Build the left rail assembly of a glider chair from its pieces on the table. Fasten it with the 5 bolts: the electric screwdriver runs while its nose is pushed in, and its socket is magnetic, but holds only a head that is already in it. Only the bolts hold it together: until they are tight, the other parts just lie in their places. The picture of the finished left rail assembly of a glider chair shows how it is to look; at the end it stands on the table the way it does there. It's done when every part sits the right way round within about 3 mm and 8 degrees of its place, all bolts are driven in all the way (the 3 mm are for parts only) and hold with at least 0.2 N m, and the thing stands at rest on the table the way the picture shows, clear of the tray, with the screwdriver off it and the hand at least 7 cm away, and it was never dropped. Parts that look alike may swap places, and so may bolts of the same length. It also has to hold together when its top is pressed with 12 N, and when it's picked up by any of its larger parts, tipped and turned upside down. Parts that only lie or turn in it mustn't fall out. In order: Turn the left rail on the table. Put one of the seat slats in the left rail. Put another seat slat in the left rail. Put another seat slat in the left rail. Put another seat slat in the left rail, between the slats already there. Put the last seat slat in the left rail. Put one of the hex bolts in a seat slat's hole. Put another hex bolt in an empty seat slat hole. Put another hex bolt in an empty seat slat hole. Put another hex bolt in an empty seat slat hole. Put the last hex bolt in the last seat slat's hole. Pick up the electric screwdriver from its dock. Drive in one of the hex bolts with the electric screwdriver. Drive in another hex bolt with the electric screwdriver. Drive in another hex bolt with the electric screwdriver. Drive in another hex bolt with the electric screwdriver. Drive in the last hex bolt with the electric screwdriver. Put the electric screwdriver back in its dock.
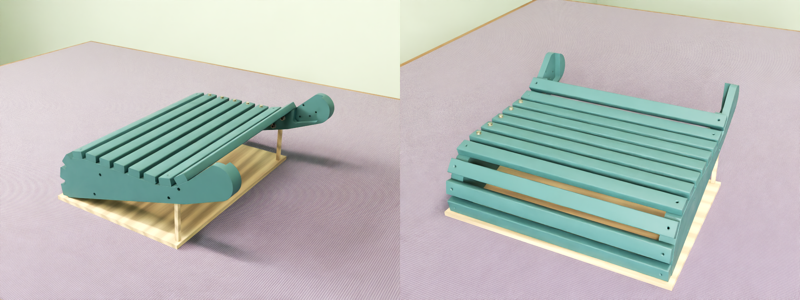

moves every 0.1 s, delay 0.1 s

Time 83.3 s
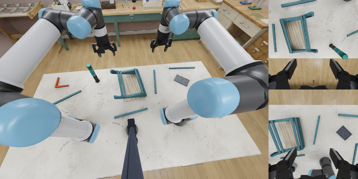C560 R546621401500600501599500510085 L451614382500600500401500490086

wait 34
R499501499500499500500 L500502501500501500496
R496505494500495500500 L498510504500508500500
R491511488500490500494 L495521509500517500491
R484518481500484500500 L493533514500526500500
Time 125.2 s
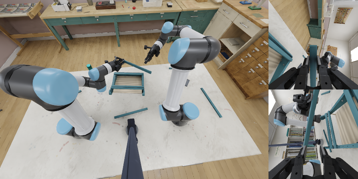C560 R525643397440530425507595532036 L474645399559536573510408537019

R533524475540491486500 L484522478469493512500
R534524474540489485500 L484522477469492513500
R534524474539488484500 L484522475470492513500
R533523475537487483500 L484522476471491513500
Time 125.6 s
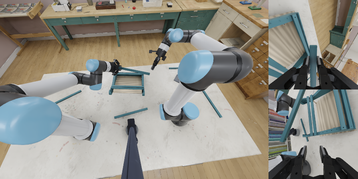C560 R539653386459576449514560578036 L467655390543573553518436574019

R532521477534486482500 L484521477471490514500
R529518480529487482500 L485521477472490515500
R524514484524489484500 L485521477473490516500
R518511487519491487500 L486521479475490516500
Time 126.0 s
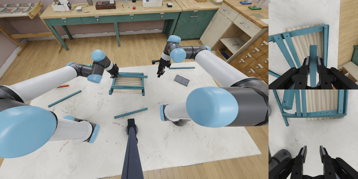C560 R552662377487598483506517598036 L460665380519596522514475596019

R513508490514493490500 L488520483477490516500
R508504494508496494500 L492521487483492512500
R504501497504498497500 L495524492491496506500
L497522496497499502500
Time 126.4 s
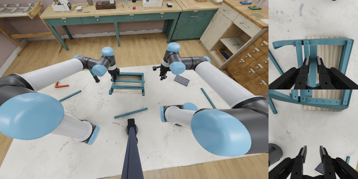C560 R557665374499600500498500600036 L455674373498600495503505600019

L498518499
L499511500
hold
hold
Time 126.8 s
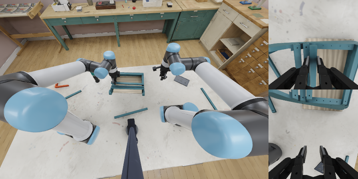C560 R557664374500600501498499600036 L454681372497600493503507600019

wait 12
L500500501
L500502501
L501504501
L501505501
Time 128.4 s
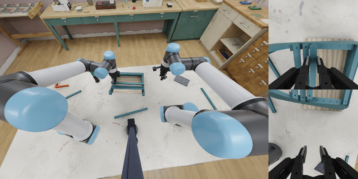C560 R557664373500600501498499600036 L454681372497600494503506600019

L501505500
L500505500
L500504500
L500503500
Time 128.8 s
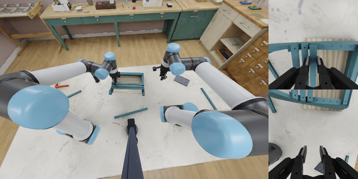C560 R557664373500600501498499600036 L454683373497600494503506600019

L500502500
hold
L500501500500500500514
L500500500500500500508
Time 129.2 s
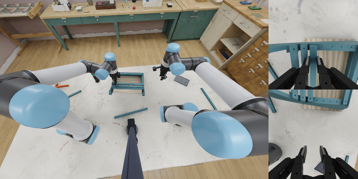C560 R557664373500600501498499600036 L454684373497600494503506600019

hold
hold
hold
L500497500
L500495500
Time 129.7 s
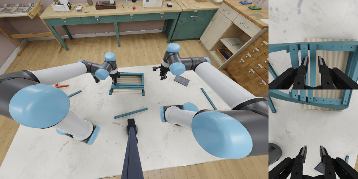C560 R557664373500600501498499600036 L454684373497600494503506600027

L500493500
L500493500
hold
hold
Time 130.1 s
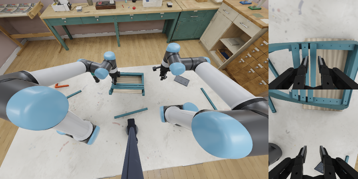C560 R557664373500600501498499600036 L454682373497600494503506600027

hold
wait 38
R496500497500498500500
R489500490500492500500
R480500481500485500500
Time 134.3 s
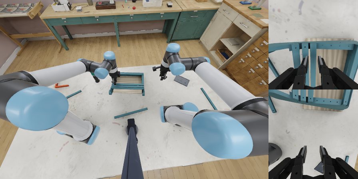C560 R557665373500600500497500600036 L454682373497600494503506600027

R471500473500479500500
R466500469500474500500
R464499467500472500500
R462500465500472500500
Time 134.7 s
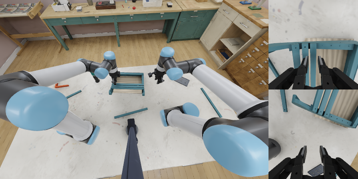C560 R545665362500600501467499594036 L454682373497600494503506600027

R462501464500472501500
R462501465499471501503
R462501465499471501500
R461503465499471501495
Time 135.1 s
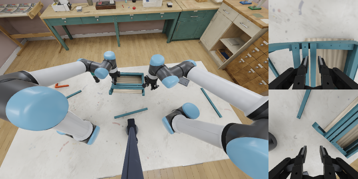C560 R528665347501600501430500571040 L454682373497600494503506600027

R461506466499471501500
R461510467499471501500
R461517468499471501500
R462522469499471501500
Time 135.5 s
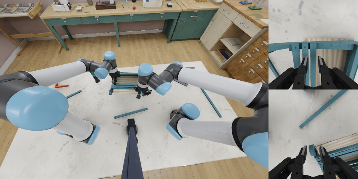C560 R511667332501600501406501534035 L454682373497600494503506600027

R466525472499472501500
R471524476499475502500
R476522480499479502500
R481518484500484502503
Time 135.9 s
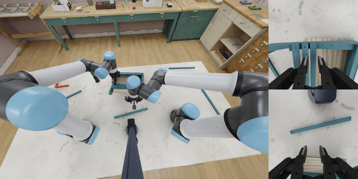C560 R496678319501600501400501492035 L454682373497600494503506600027

R486513488500488501500
R492507493499493501496
R496503497499497501500
hold
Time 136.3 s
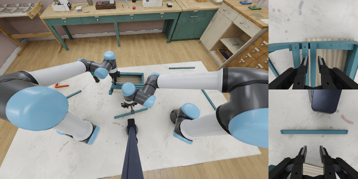C560 R490683314501600501404501473034 L454682373497600494503506600027

hold
hold
hold
hold
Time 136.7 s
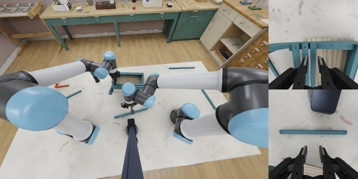C560 R489683313500600500404500473034 L454682373497600494503506600027

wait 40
L500499500
R501502500500507500500 L500491500
R502504499500517500500 L499480501499500499505
R503507497500527500500 L497471506488497495500
R503509495500536500500 L494469512473492491500
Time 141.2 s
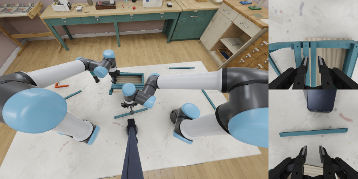C560 R490684313500600500401500485034 L454677373498600493503507600031

R504511495500541501500 L491465517463489488500
R505512496500543501500 L490463519459489488500
R504512496500544500500 L489463521457489489500
R504512495500544500500 L488464521456490490503
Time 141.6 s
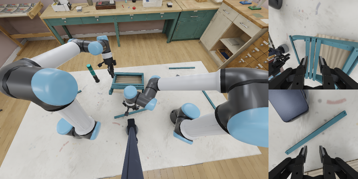C560 R491689311499600500410499543034 L451662379516585450495551586032

R503512496500543500500 L488464521456492491500
R503512497500540500500 L489465521457494492504
R503513497500531500500 L490470519461496493500
R502515496500521500500 L492475515467498495500
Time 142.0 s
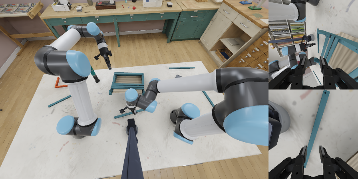C560 R493694310500600501454499589034 L446646388532540414495591540036

R501516497500512500500 L494481512474499496500
R501515499 L496487508481499497500
R501510499 L498494505488499498500
R500504500 L499498502
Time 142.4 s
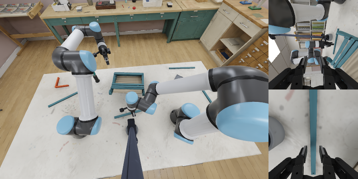C560 R494701308500600501474499597034 L443637393536505407499600505036

hold
R500500500
hold
hold
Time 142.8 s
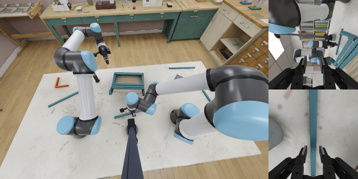C560 R494702308500600501474499596034 L443636394536501407500600501036

hold
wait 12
R500502500
R500507500
R500509500
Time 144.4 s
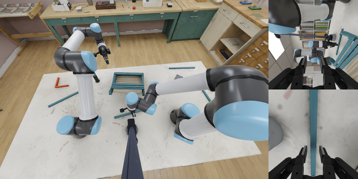C560 R494702308500600501474499596034 L443636394536500407500600500036

R500509500499500501500
R500508500
R500506500
R500503500
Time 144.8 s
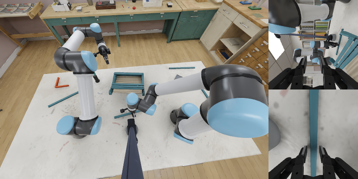C560 R494706308499600500474500596034 L443636394536500407500600501036

R500502500
hold
R500501500500500500466
hold
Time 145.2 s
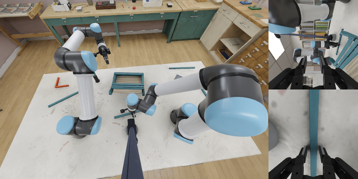C560 R494707308499600500474500596034 L443636394536500407500600501036

hold
hold
hold
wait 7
R500494500 L502500495
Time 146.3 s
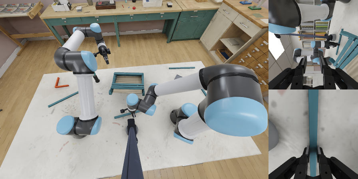C560 R494708308499600500474500596018 L443636394536500407500600500036

R500485500 L506500486
R500472501 L510500475500501500500
R500461502 L512502467
R499454505505500501500 L513502465
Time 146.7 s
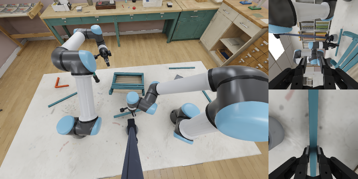C560 R494699309498600500474500596018 L446637386536500407500600500036

R497452510513500504500 L512500468
R496452513518499506500 L510499475
R497453515521499507500 L507499483
R498453516522499507500 L504499489
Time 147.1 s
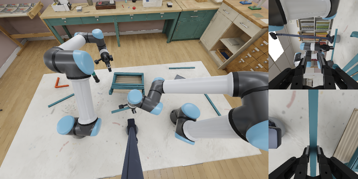C560 R493678313491598519474479594018 L451637373536499407500600500036

R498452517523499508500
R497454517523499507500 L500500500
R496454518523499507500
R496454521524499508500
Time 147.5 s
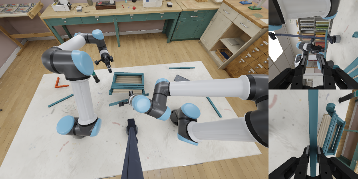C560 R492657320480584550476447581018 L451637371536500407500600500036

R496456525525499509500
R494463533526499509500
R493474541526499508500
R494484548526500508500
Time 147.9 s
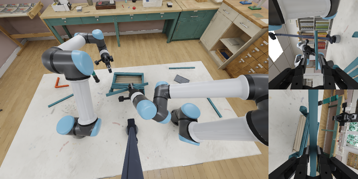C560 R490640333470559575483419556018 L451637371536500407500600500036

R496493550525500509500
R496498550524500508500
R495498547523501507500
R495500541521501507500
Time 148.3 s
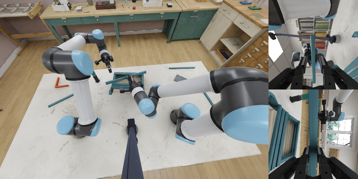C560 R488636354464527589492404526018 L451637371536500407500600500036

R496501535518501506500
R497501528514501504500
R498501520510501503500
R499501511507500502500
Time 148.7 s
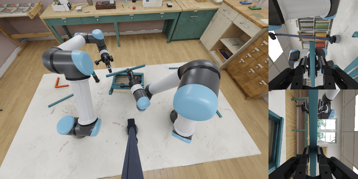C560 R486636368464504593499400504018 L451637371536500407500600500036

R500501505
hold
hold
hold
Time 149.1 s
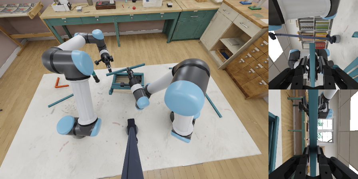C560 R486636370464499593500400500018 L451637371536500407500600500036

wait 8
L502499496
L505499491
L507498489
L506499490
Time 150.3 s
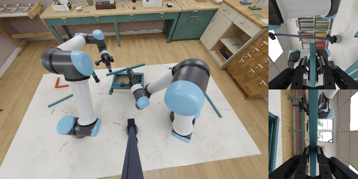C560 R486636370464499593500400500018 L453636368536500407500600500036

L505499491
L504499492
L502499493
L501500495
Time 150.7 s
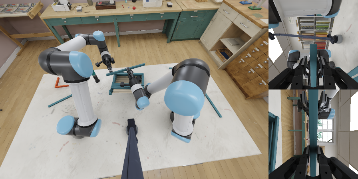C560 R486636370464499593500400500018 L455636365536500407500600500036

hold
L501500499500500500465
hold
L500500500
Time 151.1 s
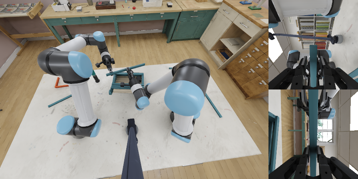C560 R486636370464500593500400500018 L455636363536500407500600500025

hold
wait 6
R500500500500500500518
hold
hold
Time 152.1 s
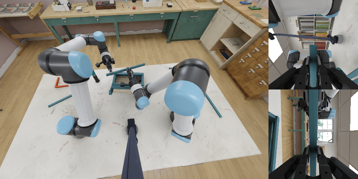C560 R486636370464499593500400500021 L455636364536500407500600500019

hold
R501500498
R504500491
R506500485
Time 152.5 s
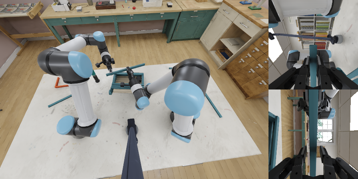C560 R486636369464499593500400500036 L455636364536500407500600500019

R507500481
R507500484
R503499491
hold
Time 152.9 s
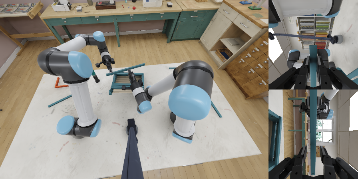C560 R489636362464499593500400500036 L455636364536500407500600500019

R500500500
hold
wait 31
R503500494 L500504502505500500500
R507500485 L501509505511500501500
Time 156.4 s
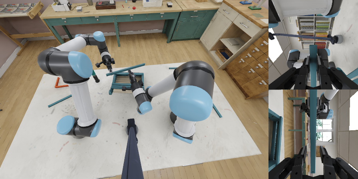C560 R490636361464500593500400500036 L455636364536501407500600501019

R519499489496500503500 L501516508519501502500
R532500502489501506500 L500522511527501503500
R540501514485501508500 L500526513531502504500
R543501520483501509500 L500527514533503505500
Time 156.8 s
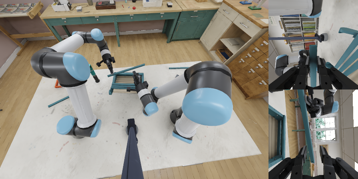C560 R500636359464506593507401510036 L455644368534531411497595532019

R545501522483502509500 L500527515534504505500
R545501523483503508500 L500526516535505506500
R546502524482504508500 L500527516535506507500
R546502524482505508500 L499526516535506507500
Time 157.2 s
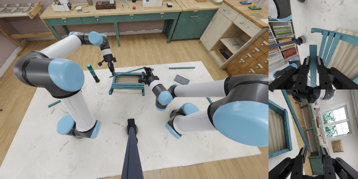C560 R519637370465524591521408532036 L455657375524571434494569572019

R545502523482505508500 L499525516534507508500
R544501523482506508500 L499525515534508509500
R544500522483507508500 L500524513533508509500
R545500522483507507500 L501523511531507509500
